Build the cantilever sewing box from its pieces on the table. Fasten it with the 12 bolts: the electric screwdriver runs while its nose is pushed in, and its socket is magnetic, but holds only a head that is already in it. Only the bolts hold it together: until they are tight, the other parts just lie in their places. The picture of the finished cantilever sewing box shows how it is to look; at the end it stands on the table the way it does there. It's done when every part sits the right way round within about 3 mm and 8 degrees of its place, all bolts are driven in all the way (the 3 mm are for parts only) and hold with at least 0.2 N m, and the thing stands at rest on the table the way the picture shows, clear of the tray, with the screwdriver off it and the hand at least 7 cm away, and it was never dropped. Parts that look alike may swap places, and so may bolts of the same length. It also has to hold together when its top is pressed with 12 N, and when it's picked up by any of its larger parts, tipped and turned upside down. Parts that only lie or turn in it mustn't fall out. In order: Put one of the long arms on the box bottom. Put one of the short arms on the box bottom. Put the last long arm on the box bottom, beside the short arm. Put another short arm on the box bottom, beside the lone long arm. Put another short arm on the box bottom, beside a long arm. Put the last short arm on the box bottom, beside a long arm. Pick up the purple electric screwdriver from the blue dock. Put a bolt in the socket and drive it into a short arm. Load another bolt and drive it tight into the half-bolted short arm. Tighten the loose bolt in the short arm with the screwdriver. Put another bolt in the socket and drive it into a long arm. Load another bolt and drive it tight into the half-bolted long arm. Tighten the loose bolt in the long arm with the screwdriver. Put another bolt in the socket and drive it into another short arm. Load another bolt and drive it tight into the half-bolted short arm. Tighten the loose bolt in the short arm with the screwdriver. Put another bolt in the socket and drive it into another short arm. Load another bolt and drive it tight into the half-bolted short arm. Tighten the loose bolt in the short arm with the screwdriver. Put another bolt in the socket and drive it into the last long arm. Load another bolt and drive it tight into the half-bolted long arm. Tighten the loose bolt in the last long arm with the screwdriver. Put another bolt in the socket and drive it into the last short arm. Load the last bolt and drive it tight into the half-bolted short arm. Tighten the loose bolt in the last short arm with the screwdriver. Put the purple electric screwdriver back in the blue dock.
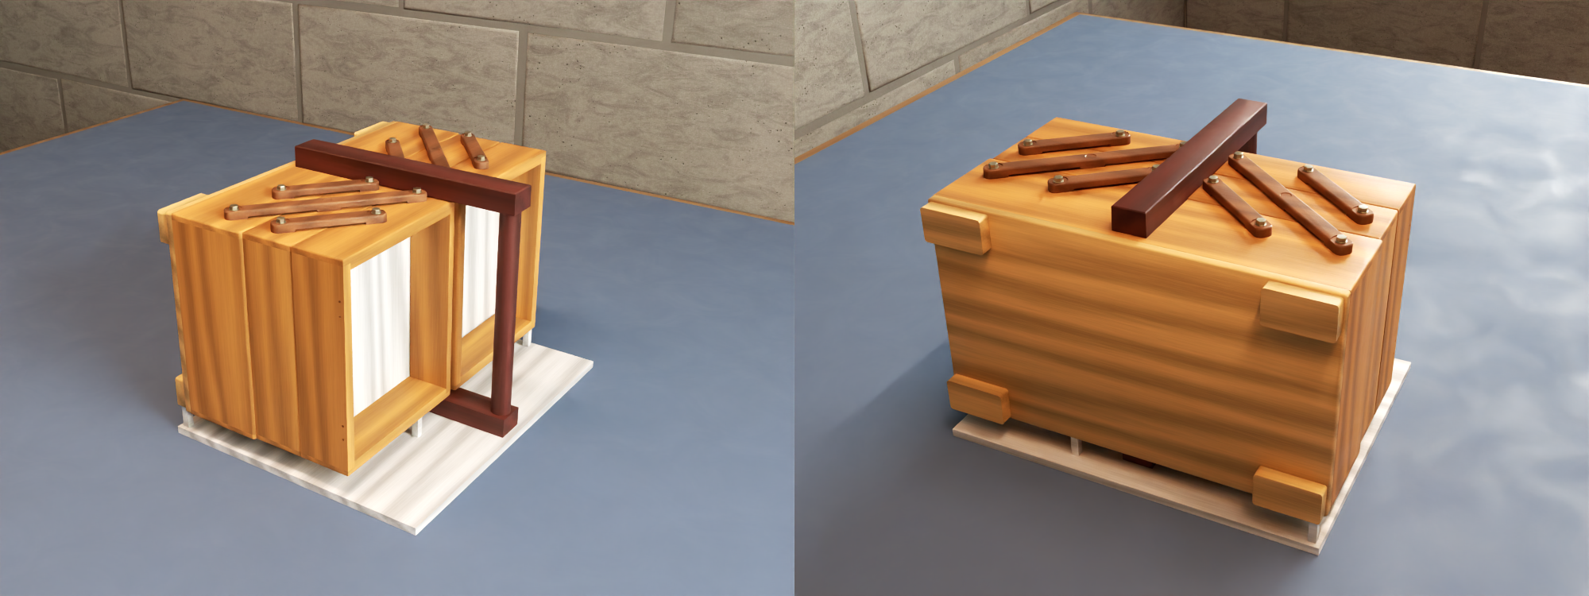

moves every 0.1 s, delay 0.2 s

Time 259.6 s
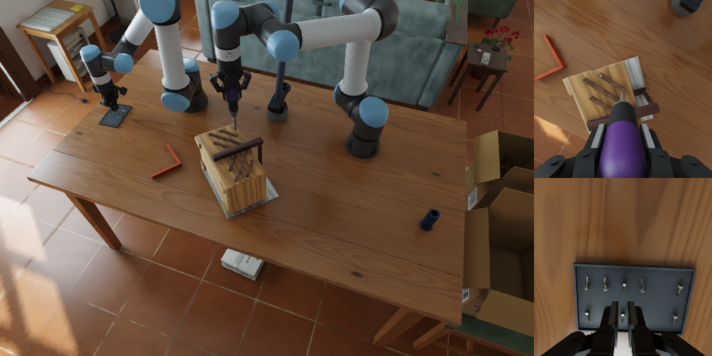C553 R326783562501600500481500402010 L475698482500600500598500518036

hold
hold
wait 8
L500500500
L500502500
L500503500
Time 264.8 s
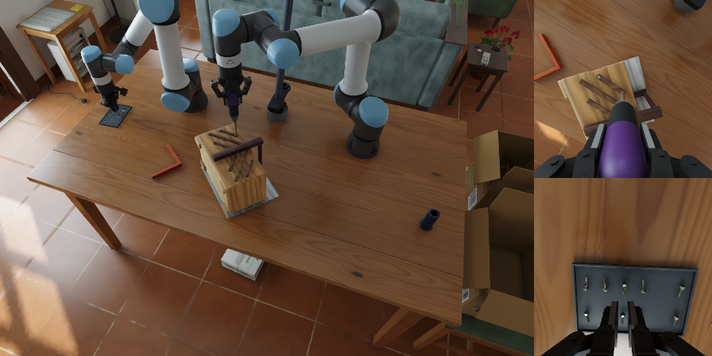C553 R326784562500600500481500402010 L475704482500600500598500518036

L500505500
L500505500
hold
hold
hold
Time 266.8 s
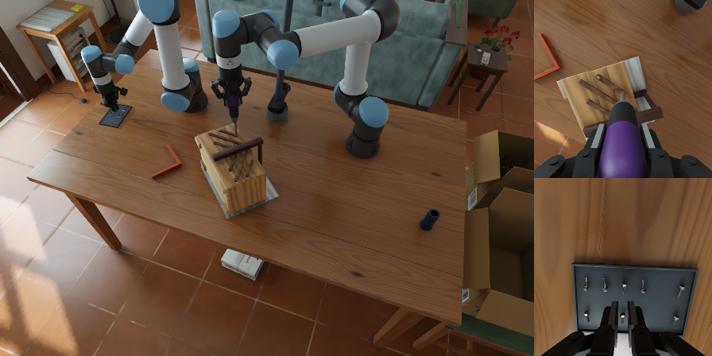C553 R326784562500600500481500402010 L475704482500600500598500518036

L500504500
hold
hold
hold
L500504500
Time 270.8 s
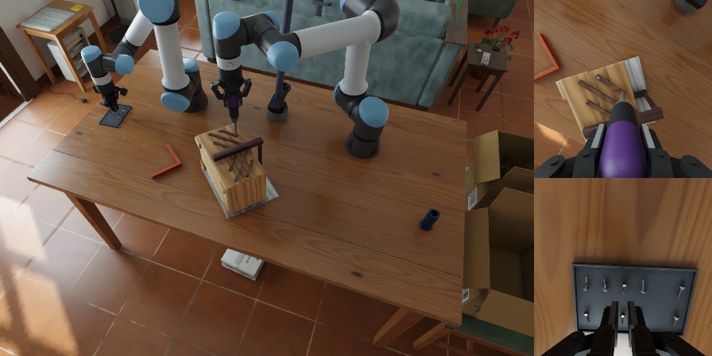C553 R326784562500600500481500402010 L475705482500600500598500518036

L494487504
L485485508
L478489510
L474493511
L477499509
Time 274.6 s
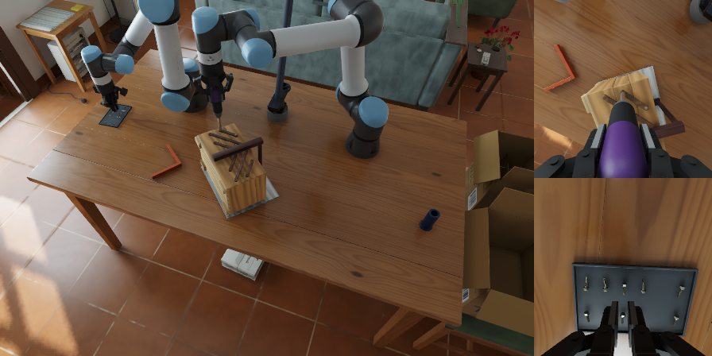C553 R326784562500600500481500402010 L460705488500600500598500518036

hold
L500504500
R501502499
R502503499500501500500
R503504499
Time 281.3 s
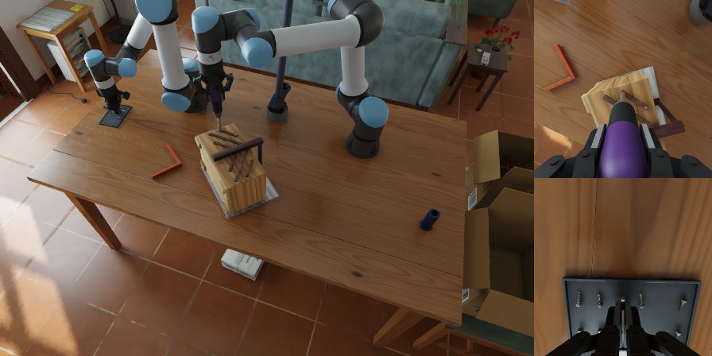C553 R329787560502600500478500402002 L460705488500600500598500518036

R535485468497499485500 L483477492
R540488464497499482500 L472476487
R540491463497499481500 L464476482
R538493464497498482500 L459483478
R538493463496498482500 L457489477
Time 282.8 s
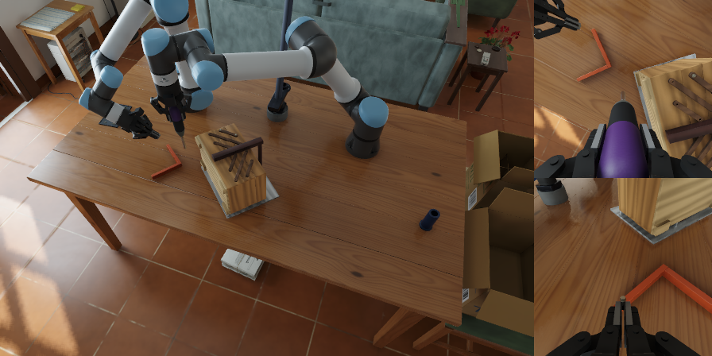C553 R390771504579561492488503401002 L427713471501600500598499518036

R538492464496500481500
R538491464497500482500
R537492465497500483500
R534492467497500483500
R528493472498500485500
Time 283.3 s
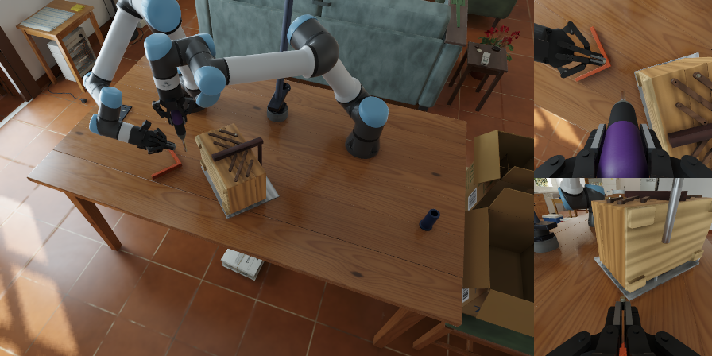C553 R411766485594532492491501400002 L427716471500600500598500518036

R522495476498500489500
R514497483498501492500
R508499490499501495500 L500499500
hold
hold
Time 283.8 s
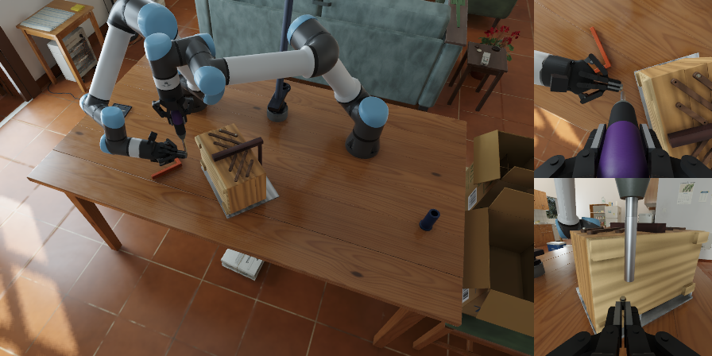C553 R423763472599512492492500400002 L427716471500600500598500518036

hold
hold
R500500499
hold
R500500500
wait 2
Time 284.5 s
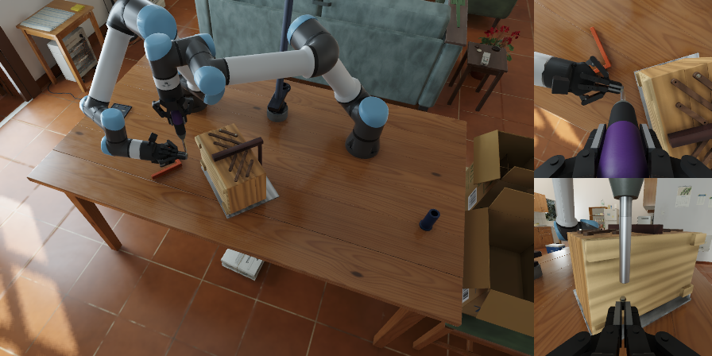C553 R424763472599511492492500400002 L427716471500600500598500518036

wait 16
L499503501
L498509501
L498511501
L499508501
L500504501
L500504500
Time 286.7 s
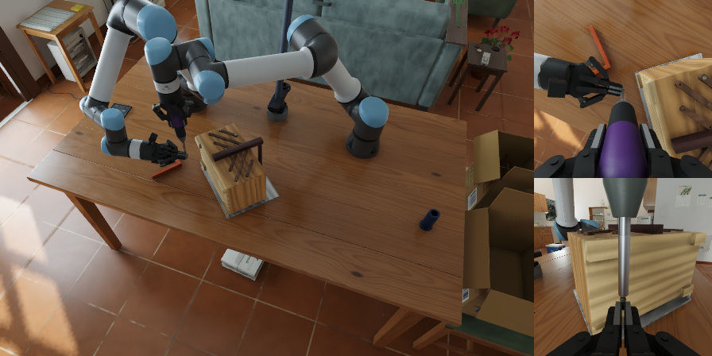C553 R424763472599511492492500400002 L426719471500600500598500518036

L500503500
L500504500
L500504500
hold
R500498500 L500503500
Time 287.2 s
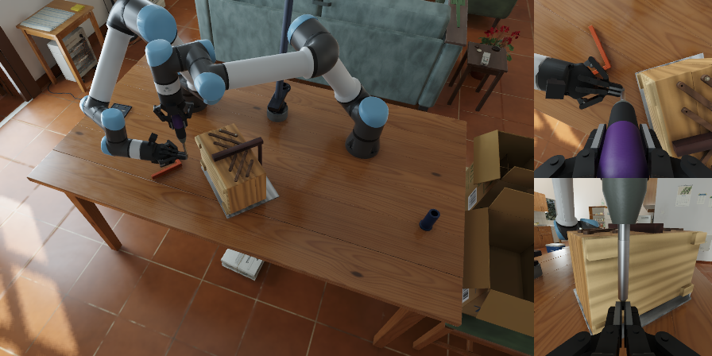C553 R424764472599511492492499400002 L426721471500600500598500518036

L500504500
hold
hold
L500503500
hold
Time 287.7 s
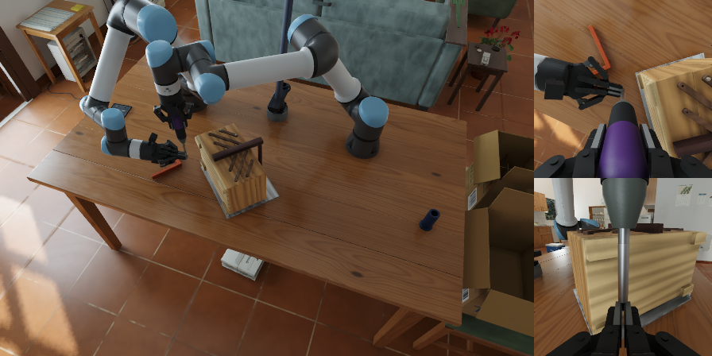C553 R424763472599512492492500400002 L426721471500600500598500518036

L500502500
L500500500
L500499500
L500499500
hold
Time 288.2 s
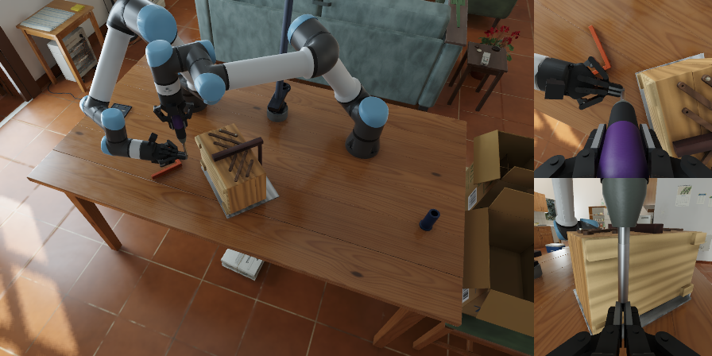C553 R424763472599511492492500400002 L426721471500600500598500518036

hold
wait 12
R500500500500500499514
R500500500500500499504
hold
R498500501 L500496500
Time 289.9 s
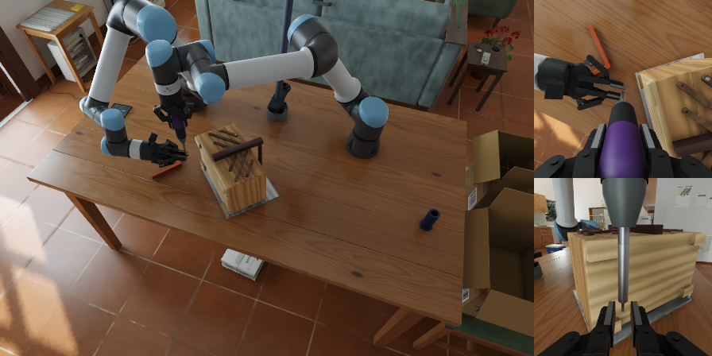C553 R424763472599510492492500400021 L426721471500600500598500518036

R496500501 L500494500
R489500504500500502500 L500489500
R480500508501500504500 L500483500
R472501514501500507500 L501474500
R467503521502501510500 L501467500
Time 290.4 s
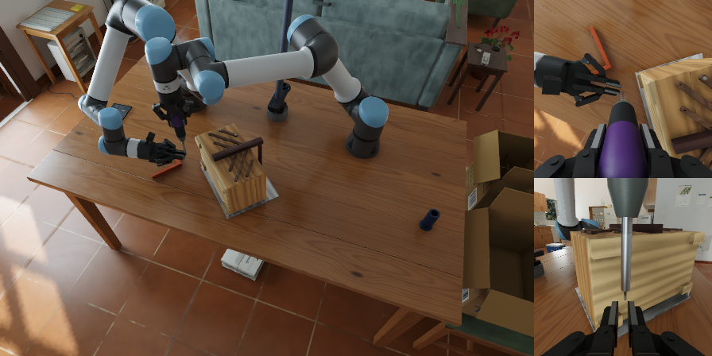C553 R420763473599512492492500400010 L426718471500600500598500518036

R463503528502501513500 L506461503
R461503532503501515500 L515461507
R460503533503501517500 L525467512
R461502534503501517500 L532479517
R462501534503501516500 L534489518
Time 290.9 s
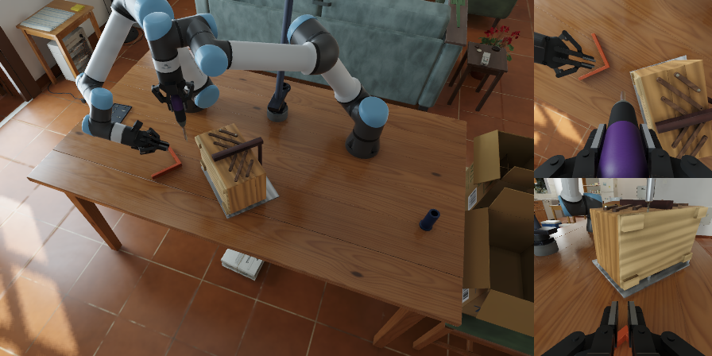C553 R400765487594533490489502401010 L431699473500600500598500518036

R461502534503501516500 L532495517
R461504534504501517500 L526500513
R461505535504501517500 L520503510
R463507536503500516500 L513504506
R464507536503500516500 L507503504
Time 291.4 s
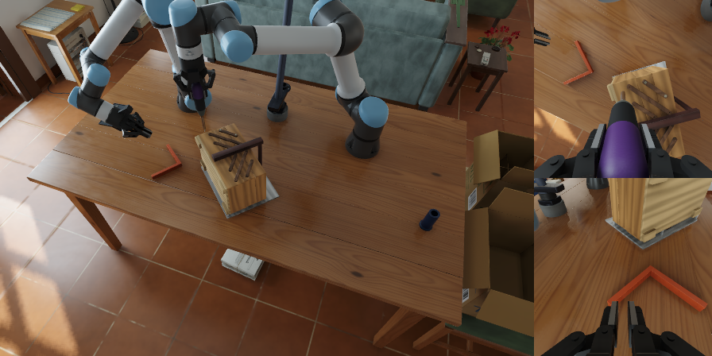C553 R379766506579560489484503401010 L448696482500600500598500518035

R464505535504501517500 L503501502
R464504534504501517500 L501499501
R463503533504501516500
R462502534504501516500
R462503534504501517500
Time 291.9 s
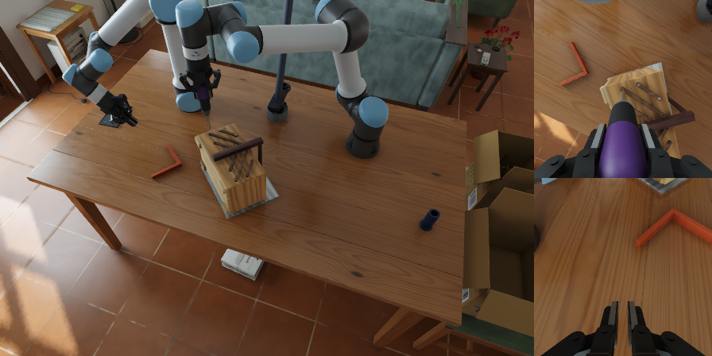C553 R359769525558581491480503402010 L450698483500600500598500518036

R461506535504501517500
R462507535504501517500
R464506536503501516500
R463507536503501516500
R462510535504501517500
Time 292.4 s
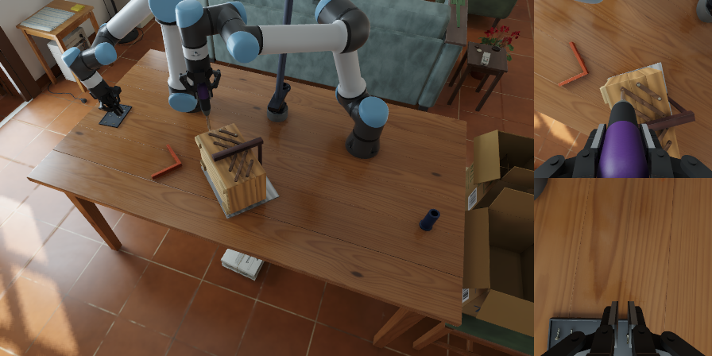C553 R338772544532595494477502403010 L450698483500600500598500518036

R464513531504501516500
R468516527503501514500
R476517522503501511500
R484517515502501508500
R491514507501500505500
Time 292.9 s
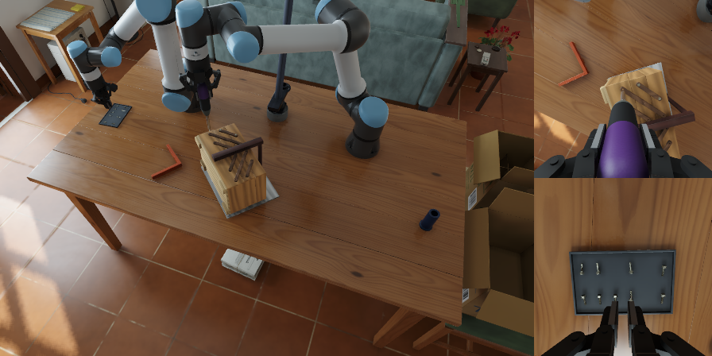C553 R319779562507600499474500404010 L450698483500600500598500518036

R496510502
R498505500
hold
R500501500500500501500
hold
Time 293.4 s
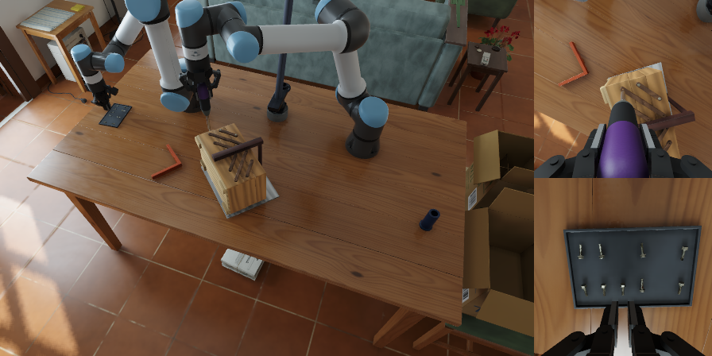C553 R316784565501600500473500404010 L450698483500600500598500518036

hold
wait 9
L500500500
L499501501
L499502501
L500503501
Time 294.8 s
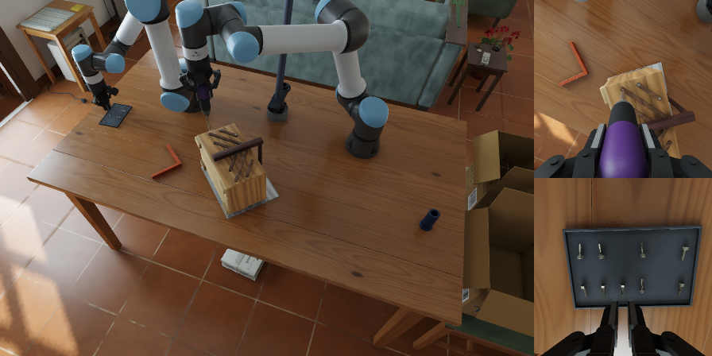C553 R316784565500600500473500404010 L450698483500600500598500518036

L500503500
L500503500
L500504500
L500503500
L500503500
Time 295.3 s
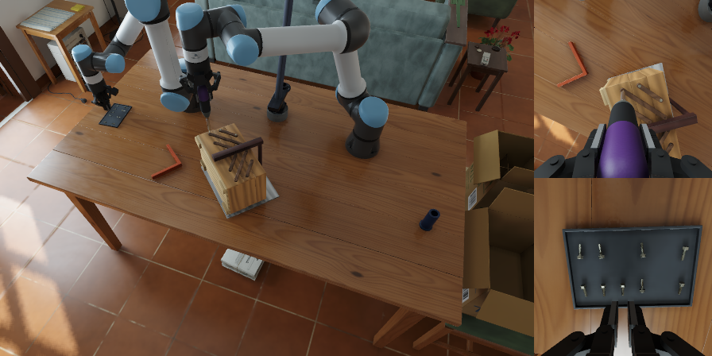C553 R316784565500600500473500404010 L450701483500600500598500518036

L500502500
L500502500
L500502500
L500503500
L500503500
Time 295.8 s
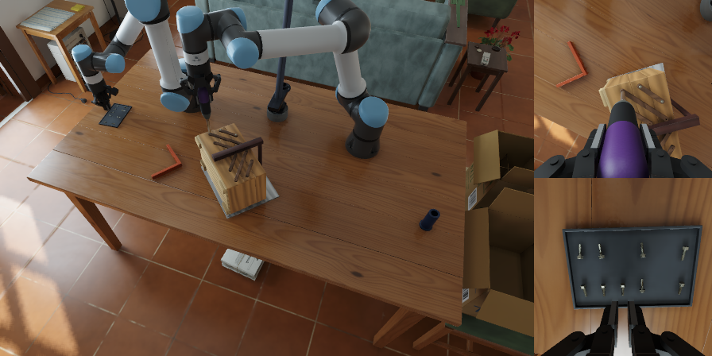C553 R316784565500600500473500404010 L450703483500600500598500518036

L500503500
L500499500
hold
hold
hold
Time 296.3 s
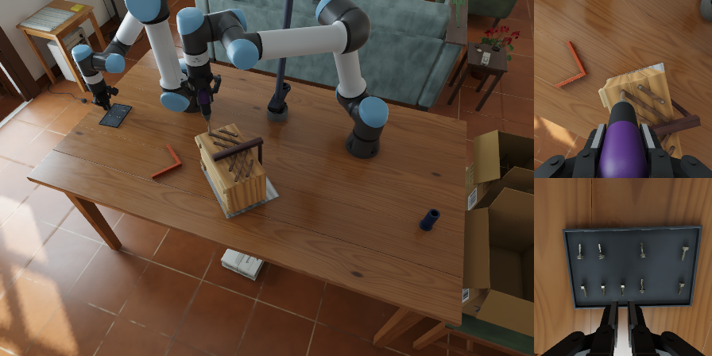C553 R316784565500600500473500404010 L450703483500600500598500518036

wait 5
L500501500
L500503500
L500504500
L500505500
hold
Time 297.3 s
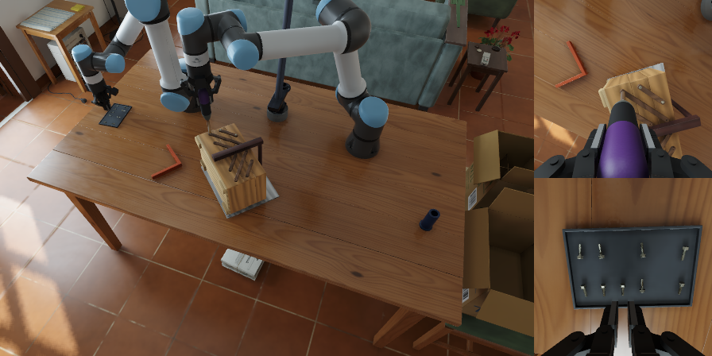C553 R316784565500600500473500404010 L450704483500600500598500518036

hold
hold
hold
hold
hold
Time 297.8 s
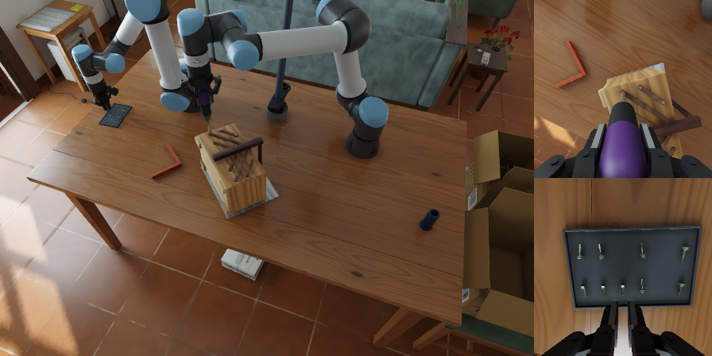C553 R316784565500600500473500404010 L450704483500600500598500518036

hold
hold
hold
hold
hold
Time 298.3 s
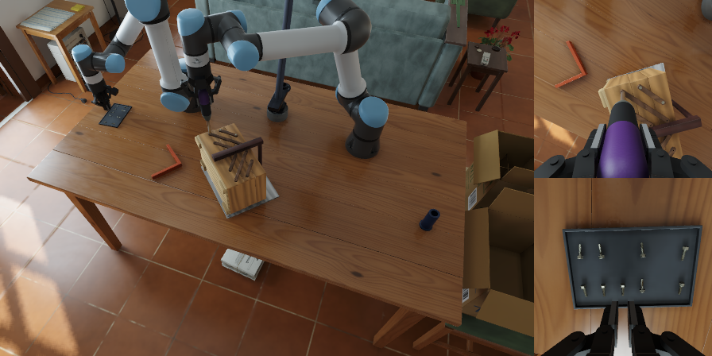C553 R316784565500600500473500404010 L450704483500600500598500518036

hold
hold
hold
hold
hold
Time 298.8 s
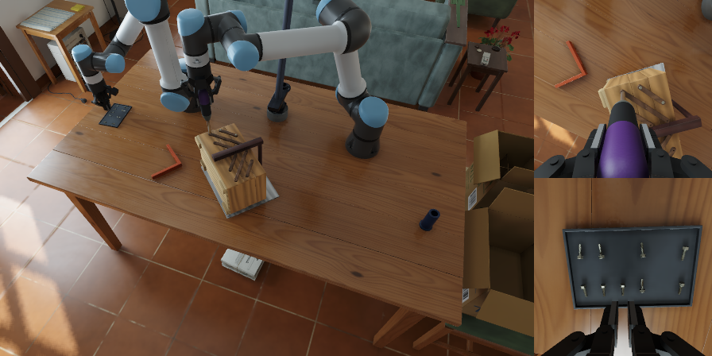C553 R316784565500600500473500404010 L450704483500600500598500518036

hold
hold
hold
hold
hold
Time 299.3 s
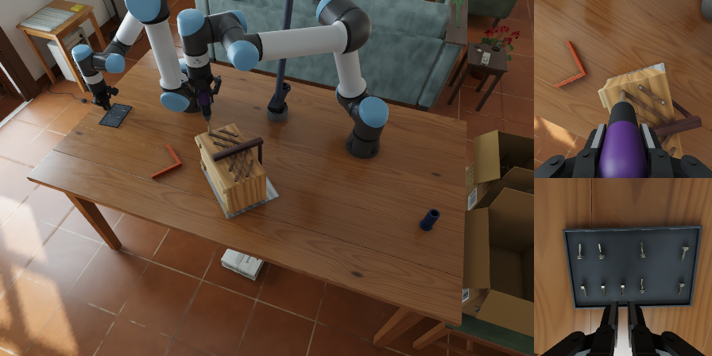C553 R316784565500600500473500404010 L450704483500600500598500518036

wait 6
L500503500
hold
L500503500
hold
hold
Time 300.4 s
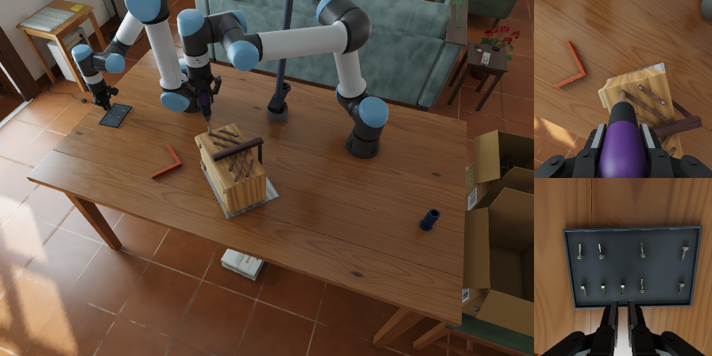C553 R316784565500600500473500404010 L450704483500600500598500518036

hold
hold
hold
hold
hold
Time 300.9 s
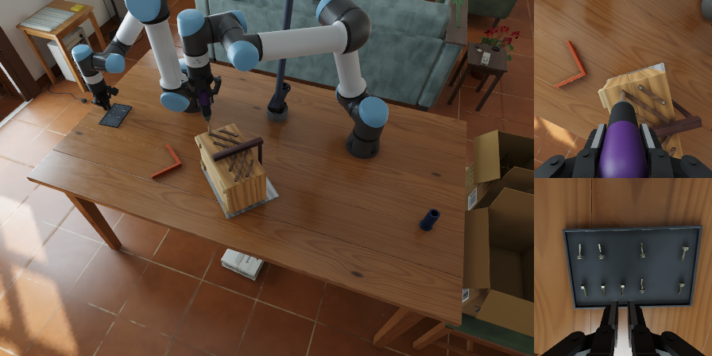C553 R316784565500600500473500404010 L450705483500600500598500518036

hold
hold
hold
hold
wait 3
R501501500
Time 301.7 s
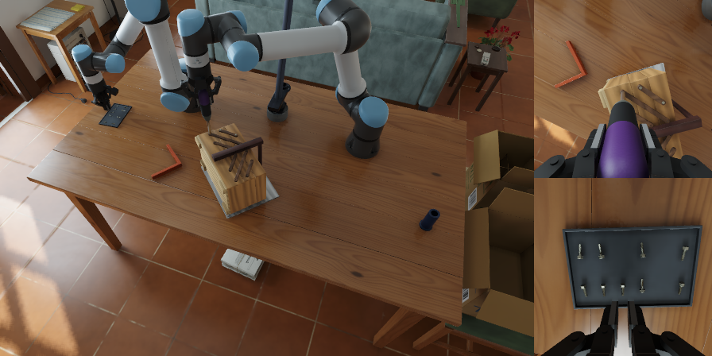C553 R316784565500600500473500404010 L450705483500600500598500518036

R503503499
R504503499500501500500
R503503499
R502504500
R502505500
R501505500
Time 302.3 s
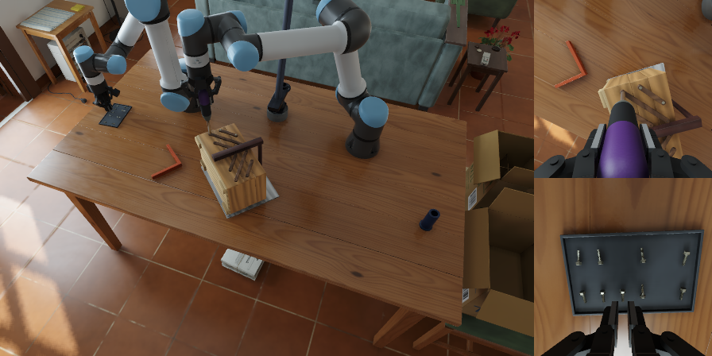C553 R317786564500600500472500404010 L450705483500600500598500518036

R500505500
R500505500
R500505500
R500505500
R500504500500500500490
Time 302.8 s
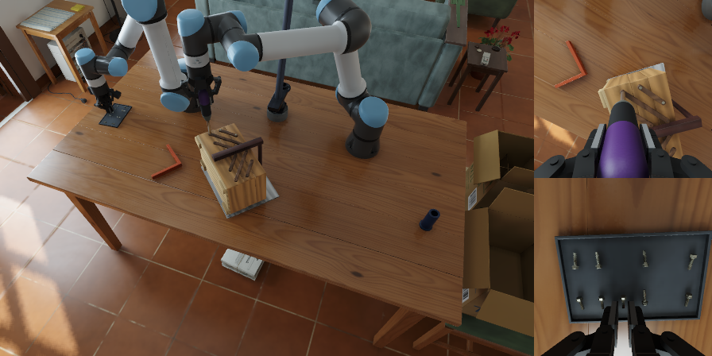C553 R317789565500600500473500404010 L450705483500600500598500518036

R500500500 L500499500
hold
hold
hold
hold
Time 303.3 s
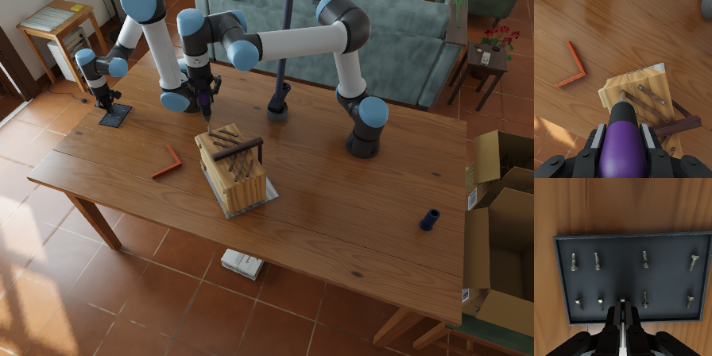C553 R317789565500600500473500404002 L450704483500600500598500518036

hold
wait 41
R501498499 L500499500
R503494498500500499500 L500496500
R509490492499500497500 L501491500
R517488485499499493500 L500484500
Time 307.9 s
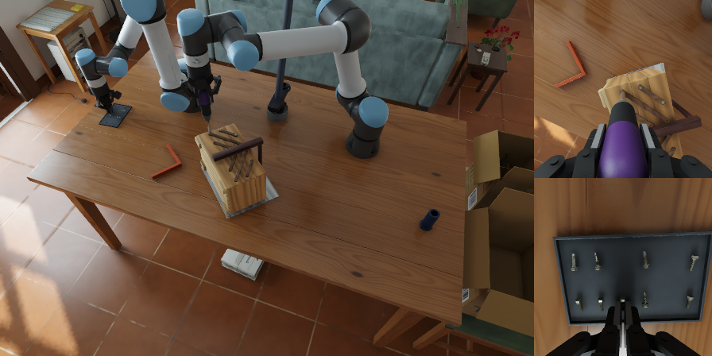C553 R318789564500600500473500404002 L450704483500600500598500518036

R526486478498498490500 L491483496
R533486471497499486500 L477486490
R537487466497499484500 L466491483
R538489464497498483500 L462497479
R540489464497498483500 L463509478
